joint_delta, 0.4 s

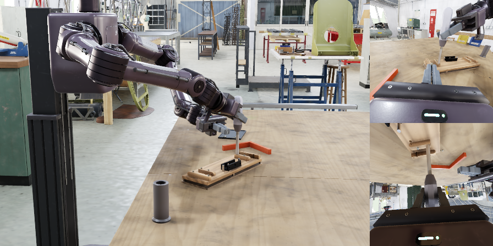R joints 76 59 -94 108 -18 -4 78, 583 -82 923, 55 65 -53, -77 64 0, 29. L joints 64 48 -118 96 37 8 -113, 537 37 850, 58 -81 -10, -81 -59 0, 2. Torso joints 684. Base. Camera 561 -1653 1265, -10 97 -22, 99 10 0

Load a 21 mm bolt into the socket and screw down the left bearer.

R514481503489465494517471 L500500500500499500501498 B500500500
